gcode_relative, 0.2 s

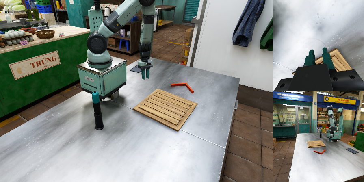R 197 226 97, 14 -8 -99, 52 85 0, 24. Camera 711 -725 649, -45 72 -53, 84 54 2

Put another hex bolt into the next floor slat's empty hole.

G91 G1 X-28.3 Y34.7 Z-0.9 A-3.2 B-4.8 C5.1 S27.8
